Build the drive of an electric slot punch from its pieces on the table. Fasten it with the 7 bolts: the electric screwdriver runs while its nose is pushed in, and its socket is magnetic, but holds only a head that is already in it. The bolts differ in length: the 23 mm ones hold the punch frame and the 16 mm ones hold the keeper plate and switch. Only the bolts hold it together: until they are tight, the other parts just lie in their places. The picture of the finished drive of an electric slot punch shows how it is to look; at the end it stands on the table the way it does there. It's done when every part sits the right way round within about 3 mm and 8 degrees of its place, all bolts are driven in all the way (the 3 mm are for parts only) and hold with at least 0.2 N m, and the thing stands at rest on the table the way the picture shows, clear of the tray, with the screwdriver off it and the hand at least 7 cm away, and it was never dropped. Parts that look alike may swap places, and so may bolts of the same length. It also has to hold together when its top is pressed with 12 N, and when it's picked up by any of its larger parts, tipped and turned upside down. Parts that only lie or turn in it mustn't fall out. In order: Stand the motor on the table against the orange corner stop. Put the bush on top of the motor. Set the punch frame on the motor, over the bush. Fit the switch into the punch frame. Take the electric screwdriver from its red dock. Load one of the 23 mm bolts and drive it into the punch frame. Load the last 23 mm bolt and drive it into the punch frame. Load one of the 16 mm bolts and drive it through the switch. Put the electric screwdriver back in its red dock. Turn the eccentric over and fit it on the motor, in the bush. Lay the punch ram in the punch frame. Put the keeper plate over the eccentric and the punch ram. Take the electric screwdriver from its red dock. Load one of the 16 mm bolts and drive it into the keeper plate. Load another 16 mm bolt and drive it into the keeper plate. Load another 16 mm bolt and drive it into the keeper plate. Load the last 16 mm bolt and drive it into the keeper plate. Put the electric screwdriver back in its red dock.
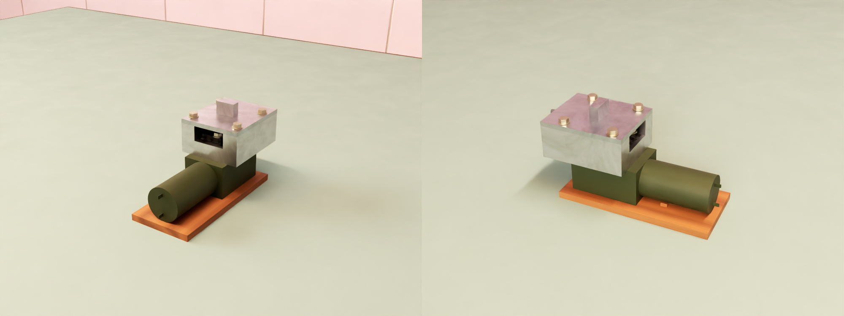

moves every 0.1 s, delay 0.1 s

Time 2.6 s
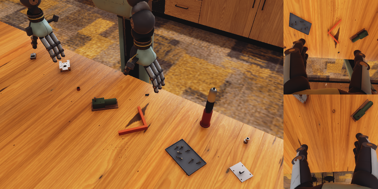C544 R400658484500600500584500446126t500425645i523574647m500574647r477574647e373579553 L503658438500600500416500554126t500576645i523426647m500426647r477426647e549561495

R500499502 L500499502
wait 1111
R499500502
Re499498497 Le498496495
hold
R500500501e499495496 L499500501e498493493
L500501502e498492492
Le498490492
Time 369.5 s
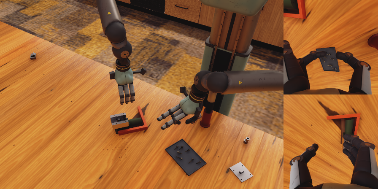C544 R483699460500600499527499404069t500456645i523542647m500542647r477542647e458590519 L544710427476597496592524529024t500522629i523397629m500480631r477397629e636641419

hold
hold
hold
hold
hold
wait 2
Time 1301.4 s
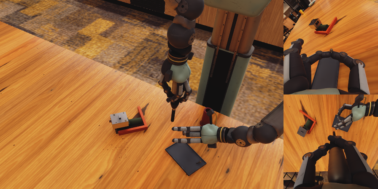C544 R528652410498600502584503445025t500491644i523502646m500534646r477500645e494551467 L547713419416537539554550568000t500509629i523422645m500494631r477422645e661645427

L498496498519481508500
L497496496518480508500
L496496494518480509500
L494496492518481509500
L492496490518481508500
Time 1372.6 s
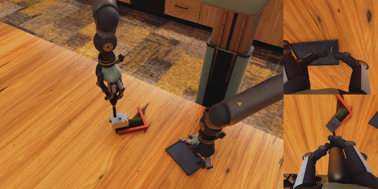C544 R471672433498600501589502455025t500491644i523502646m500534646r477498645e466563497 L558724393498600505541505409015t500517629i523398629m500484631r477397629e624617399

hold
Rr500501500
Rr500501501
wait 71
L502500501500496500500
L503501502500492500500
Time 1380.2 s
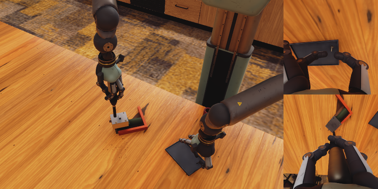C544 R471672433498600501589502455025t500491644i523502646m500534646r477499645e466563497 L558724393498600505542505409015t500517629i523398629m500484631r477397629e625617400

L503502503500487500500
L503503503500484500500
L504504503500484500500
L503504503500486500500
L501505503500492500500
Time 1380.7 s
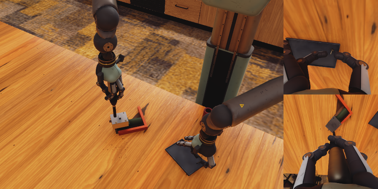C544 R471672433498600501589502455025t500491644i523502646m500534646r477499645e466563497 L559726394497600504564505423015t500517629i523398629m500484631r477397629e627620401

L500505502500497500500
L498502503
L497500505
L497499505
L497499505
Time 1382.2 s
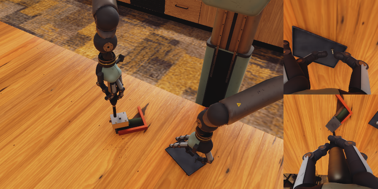C544 R471672433498600501589502455025t500491644i523502646m500534646r477499645e466563497 L556725396496600503582505442015t500517629i523398629m500484631r477397629e626622403

hold
L501498500500498501500
hold
hold
hold
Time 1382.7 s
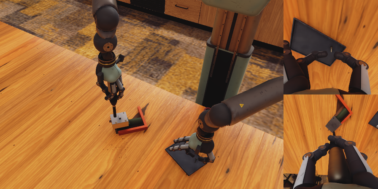C544 R471672433498600501589502455025t500491644i523502646m500534646r477499645e466563497 L556724395496600503586505450015t500517629i523398629m500484631r477397629e627623403

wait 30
L501501500500501500500t500499500m500501500
L502503500500503500500
L502505500500503500500t500498499m500503499r500501501
L502506500500503499500t500496498i500504504m500507497r500505504
L501505501t500493496i500506505m500510494r500506505
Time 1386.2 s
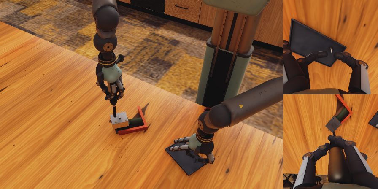C544 R471672433498600501589502455025t500491644i523502646m500534646r477499645e466563497 L556726395496600503584505447012t500516629i523398629m500486630r477398629e625623403

L500502501t500500501i500499500m500499501r500499499
Lt500501501
Lt500503502
hold
Lm500499500
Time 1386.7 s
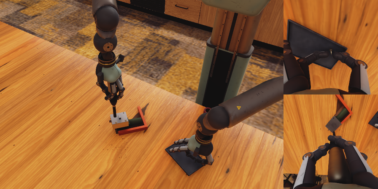C544 R471672433498600501589502455025t500491644i523502646m500534646r477499645e466563497 L556728395497600503584504446010t500515629i523398629m500487631r477398629e625623404

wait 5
L502500500
L502501500
L502502500
L501503501
L501503501
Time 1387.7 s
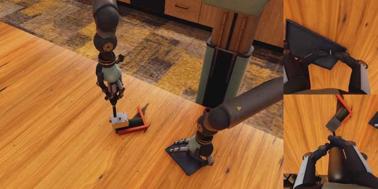C544 R471672433498600501589502455025t500491644i523502646m500534646r477499645e466563497 L556729394497600503584504446011t500515629i523398629m500486630r477398629e625624404

L501502501
L501502501
L501499501
hold
hold
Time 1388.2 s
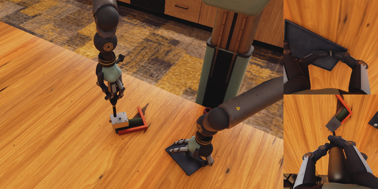C544 R471672433498600501589502455025t500491644i523502646m500534646r477499645e466563497 L556729395497600503584504446011t500515629i523398629m500486630r477398629e624624404

hold
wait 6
Lt500497500m500503500
Lt500495500m500505500
Lt500495500
Lt500496500m500505500
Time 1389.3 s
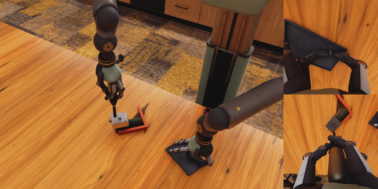C544 R471672433498600501589502455025t500491644i523502646m500534646r477499645e466563497 L556729394497600503584504446004t500512629i523398629m500490631r477398629e624624404

Lt500496500m500505500
Lt500496500m500505500
Lt500496500
Lt500499499m500503498
Lt500498498i500503503m500506496r500503503
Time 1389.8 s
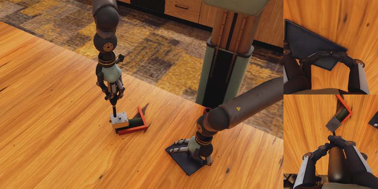C544 R471672433498600501589502455025t500491644i523502646m500534646r477499645e466563497 L556729394497600503584504446000t500509629i523398629m500493631r477398629e624624404

Lt500496497i500505504m500508495r500505505
Lt500495497i500506505m500509495r500506505
Li500505504r500503503
Lt500494496i500506504m500510494r500502502
Li500506504m500511494r500503502
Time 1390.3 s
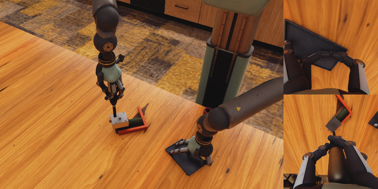C544 R471672433498600501589502455025t500491644i523502646m500534646r477499645e466563497 L556729395497600503584504446000t500509629i523404635m500494631r477402634e624624404

Lt500493496i500505504m500511493r500502502
Lt500493495i500504503m500512492
L502498501t500492495i500504503m500513492r500499499
L502497500i500504503m500513491r500501500
L501492500i500506503r500502501
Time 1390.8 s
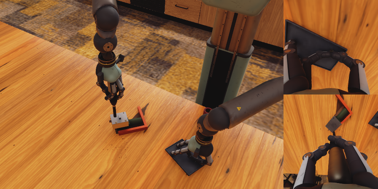C544 R471672433498600501589502455025t500491644i523502646m500534646r477499645e466563497 L557729395497600503584505446000t500509629i523410639m500494631r477408638e625624404

L501486499i500506503m500512493r500502501
L501484499t500494496i500505503m500511493
L501485500i500506503r500498499
L501490501i500506503m500510494r500497498
Lt500494497i500504502
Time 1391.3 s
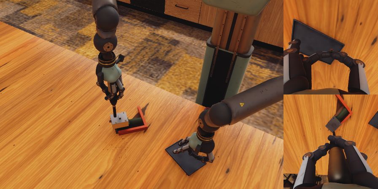C544 R471672433498600501589502455025t500491644i523502646m500534646r477499645e466563497 L557722394497600503584504446000t500509629i523419644m500494631r477413641e627621402

Lt500495497i500504501
L500499501m500509495r500498499
Li500502501
hold
hold
hold
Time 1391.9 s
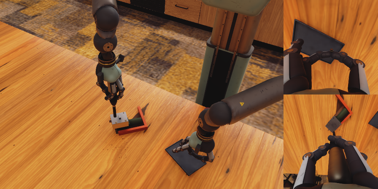C544 R471672433498600501589502455025t500491644i523502646m500534646r477499645e466563497 L556722394497600503584504446000t500509629i523422645m500494631r477411640e626621402

hold
hold
hold
hold
hold
hold
hold
hold
hold
hold
hold
hold
hold
hold
Lm500509494
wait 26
R505497500 L501499501501499501500
R509495498 L500498502503497502500
R517492494500501500500 L499497503506493504500
R525490490500502500500 L499496503510490506500
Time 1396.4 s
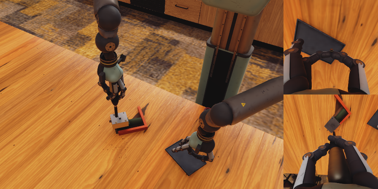C544 R475671432498600501589502455025t500491644i523502646m500534646r477499645e467563495 L556722395493599508586510451000t500509629i523422645m500494631r477411640e628622402

R534487485500502500500 L498496503513486508500
R540485482500502500500 L498495503516483510500
R545483480500502500500e518494474 L498495505518482511500
R547483481500503500500 L497494505518481511500
R548482482500503500500 L496494506518481511500
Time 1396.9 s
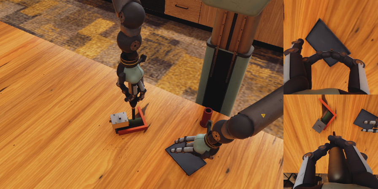C544 R497663422498600501587502451025t500491644i523502646m500534646r477499645e474560484 L553719397470590531592536486000t500509629i523422645m500494631r477411640e638626403

R547482483500503499500 L496495505518481511500
R546482482e527489473 L496496506518481511500
R544483483500502500500e531482473 L495495507518481511500
R539485485500502500500 L495494507518481511500
R531488488499502500500 L496495507518481511500
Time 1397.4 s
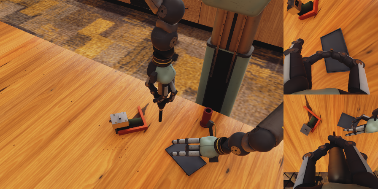C544 R521655412498600502585503447025t500491644i523502646m500534646r477499645e489554470 L550716400440568542580550534000t500509629i523422645m500494631r477411640e647633410

R521492492499502499500 L495495508518481511500
R512494496 L495495508518481511500
R505497499 L494495508518481511500
L494495508518481511500
L494495509518481512500
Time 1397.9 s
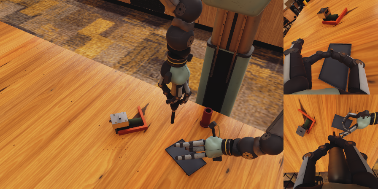C544 R528653409499600502584502445025t500491644i523502646m500534646r477499645e493554467 L546713403415540534550544574000t500509629i523422645m500494631r477411640e654643423

R500498502 L495496509518480512500
L494496509518480511500
L494495509518481511500
L493495508517482511500
L493496508517482510500
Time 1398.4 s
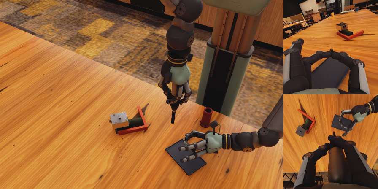C544 R528653409499600501584502446025t500491644i523502646m500534646r477499645e493554467 L543711407401512509512521597000t500509629i523422645m500494631r477411640e656653444

Rr500501500 L490496507515484509500
L488497506512486507500
L487498504508491505500
Rt500519489 L487498502505495503500
L489498500502497502500
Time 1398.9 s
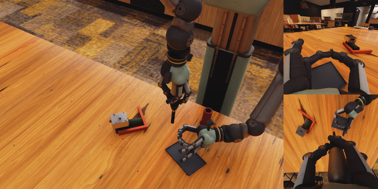C544 R527653409499600501584502446025t500491644i523502646m500534646r477499645e493554467 L536709408401501489489501599000t500509629i523422645m500494631r477411640e650658458

L493499500
L497499501
hold
hold
hold
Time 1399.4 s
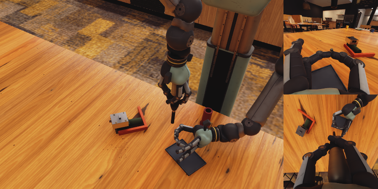C544 R527653409499600501584502446025t500491644i523502646m500534646r477499645e493554467 L535709408401500488488500599000t500509629i523422645m500494631r477411640e649658458

L500499501
hold
hold
hold
hold
Rr500501501
hold
hold
hold
hold
hold
hold
hold
hold
hold
hold
hold
hold
hold
Rt500519490
hold
hold
hold
hold
hold
hold
hold
hold
Rr500500499
hold
hold
Rr500501501
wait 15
Ri500501500
Ri500501500
Ri500499500
Ri500499500
hold
hold
Rr500500499
hold
hold
hold
Rr500501501
hold
hold
hold
hold
hold
hold
hold
hold
hold
Ri500499499
R501501501500502500500
R502506502500505500500
R504513502500510500500e504509495
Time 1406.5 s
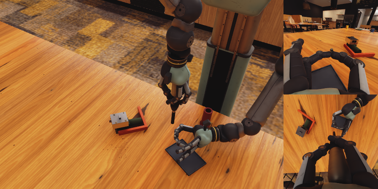C544 R528654409499600502582502443025t500491644i523502646m500534646r477499645e493556467 L535709408401500488488500599000t500509629i523422645m500494631r477411640e649658458

R507520502500514500500
R508524501500516500500
R508524501500517500500
R505519501499514500500
R503512502499509500500
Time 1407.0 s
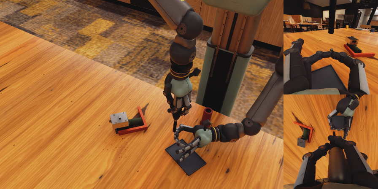C544 R531667409499600502563502422025t500491644i523502646m500534646r477499645e495565464 L535709408401500488488500599000t500509629i523422645m500494631r477411640e649658458

R502506503500505500500
hold
hold
hold
hold
R500498501
hold
hold
hold
hold
hold
hold
hold
hold
Ri500500501
hold
hold
Ri500499499
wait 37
Ri500500501
hold
hold
Ri500499499
hold
hold
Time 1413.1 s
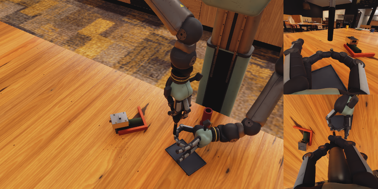C544 R532669409499600503559503419025t500491644i523502646m500534646r477499645e495567463 L535709408401500488488500599000t500509629i523422645m500494631r477411640e649658458

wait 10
R500501502
R501504504
R502507505
R502508505
R502506505
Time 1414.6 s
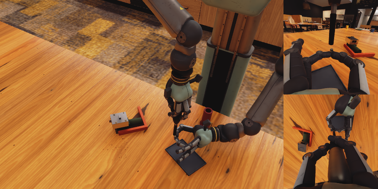C544 R532672410499600503559503419025t500491644i523502646m500534646r477499645e495569463 L535709408401500488488500599000t500509629i523422645m500494631r477411640e649658458

R502503503
R501501502
hold
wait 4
L500498501
hold
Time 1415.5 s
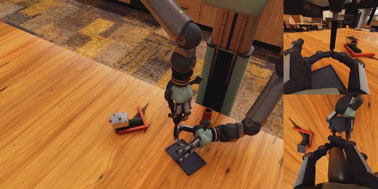C544 R533674411499600503559503419025t500491644i523502646m500534646r477499645e495570463 L535709408401500488488500599000t500509629i523422645m500494631r477411640e649658458

hold
R500498501
hold
hold
R500499501
R501500501
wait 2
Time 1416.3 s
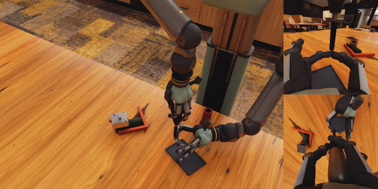C544 R533674411499600503559503419025t500491644i523502646m500534646r477499645e495570463 L534709408401500488488500599000t500509629i523422645m500494631r477411640e649658458

R501498503
R500498503
R499498502
R499498501
R499498500
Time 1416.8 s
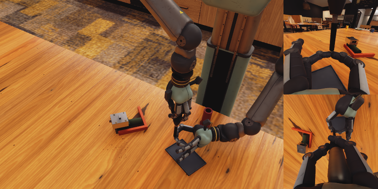C544 R533675411499600502559502419025t500491644i523502646m500534646r477499645e495570463 L534709408401500488488500599000t500509629i523422645m500495631r477411640e649658458

R500498500
R501498501
R502499502
R501500502
hold
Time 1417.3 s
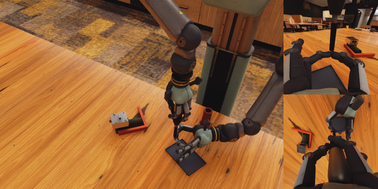C544 R533675411499600503559503419025t500491644i523502646m500534646r477499645e495571463 L535709408401500488488500599000t500509629i523422645m500494631r477411640e649658458

R500501501
hold
hold
hold
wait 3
Lm500508495
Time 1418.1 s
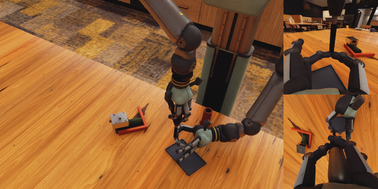C544 R533675411499600503559502419025t500491644i523502646m500534646r477499645e495571463 L535709408401500488488500599000t500509629i523422645m500494631r477411640e649658458

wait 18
R500500502
hold
hold
R500500501
hold
hold
hold
hold
L500499502
hold
L500499501
hold
hold
hold
hold
hold
hold
hold
hold
hold
hold
hold
hold
hold
Ri500500501
hold
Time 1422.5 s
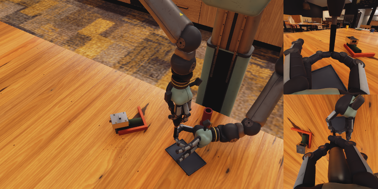C544 R533676411499600503559503419025t500491644i523502647m500534646r477499645e495571463 L534709408401500488488500599000t500509629i523422645m500494631r477411640e648658458

hold
Ri500499499 Lt500493495i500498499m500511493r500499499
Lt500489492i500497498m500517488r500498499
R501498501 Lt500490493i500498499m500516489r500499499
Lt500496498i500501500m500506497
Lt500501500i500502501m500499500r500501501
hold
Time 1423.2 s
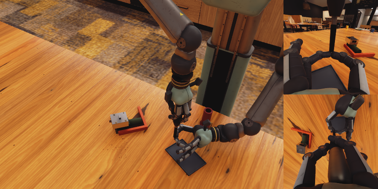C544 R533676411499600503559503419025t500491644i523502646m500534646r477499645e495571463 L534709408401500488488500599000t500509629i523421644m500494631r477410639e648658458

Lt500502500m500498500
Lt500502500
R500498502 Lt500504500m500496500
Lt500505500
hold
Lt500502500i500497499r500498499
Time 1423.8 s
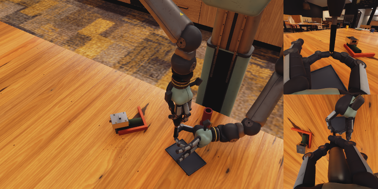C544 R533676411499600503559503419025t500491644i523502646m500534646r477499645e495571463 L534709408401500488488500599006t500513629i523422645m500490631r477411640e648658458

Li500486493m500498500r500494496
Lt500503500i500483491m500495500r500495496
Li500485491r500490492
Lt500502500i500490493r500491493
Li500494495r500492494
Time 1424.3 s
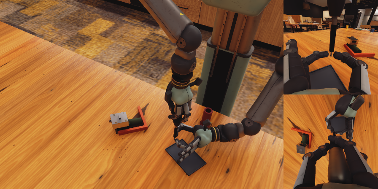C544 R533676411499600503559503419025t500491644i523502646m500534646r477499645e495571463 L534709408401500488488500599013t500517629i523406636m500486631r477407637e648658458

Li500495496
Li500496497r500496496
Lr500496496
Li500496496
hold
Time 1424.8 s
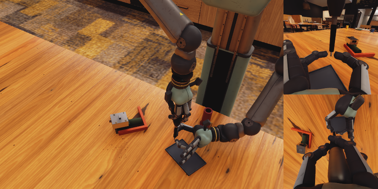C544 R533676411499600503559503419025t500491644i523502646m500534646r477499645e495571463 L534709408401500488488500599015t500517629i523401632m500485631r477399631e648658458

Li500496496r500499499
hold
Li500496496
hold
hold
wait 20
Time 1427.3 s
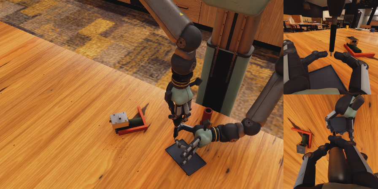C544 R533676411499600503559503419025t500491644i523502646m500534646r477499645e495571463 L534709408401500488488500599015t500517629i523401633m500485631r477398629e648658458

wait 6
R500497501 L502499501
R500495501 L504498502
R499492502 L509498502
R497489504e497491502 L513497503t500501500
R490488508 L517492503i500496496e516499506
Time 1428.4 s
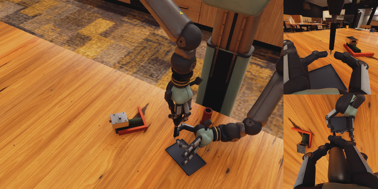C544 R532674411499600503559503419025t500491644i523502646m500534646r477499645e494569464 L537709408401500488488500599015t500517629i523401633m500485631r477398629e651657459

R483490513 L521487504
R474494520e478494518 L525480505
R467495524 L525471504
R462498529 L525469504i500496496
R458499531 L523466505
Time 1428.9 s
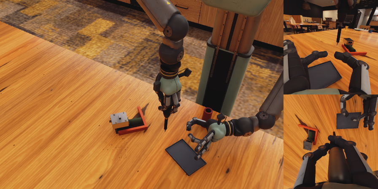C544 R520671420499600502559502419025t500491644i523502646m500534646r477499645e481566475 L550699410401500488488500599016t500518629i523402633m500485631r477398629e666656468

R457500530e472495533 L520468505
R458501529 L518474505
R458501529 L514482503i500496496
R458501529 L509488502
R460501528e483497533 L504492501
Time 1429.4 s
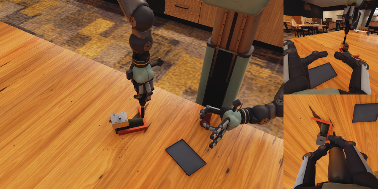C544 R496672436500600502559502419025t500491644i523502646m500534646r477499645e467565494 L559685412401500488488500599015t500518629i523402633m500485631r477398629e676652474

R465503527
R473504522 Li500496496
R480504515
R489503509
R496502504
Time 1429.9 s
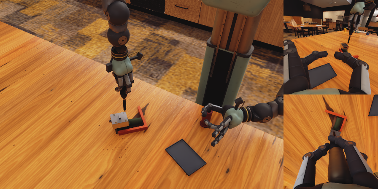C544 R480674447500600502559502419025t500491644i523502646m500534646r477499645e462565506 L559684412401500488488500599015t500518629i523402633m500485631r477398629e676653475

R500501502 Li500496496
hold
hold
hold
Li500496496
hold
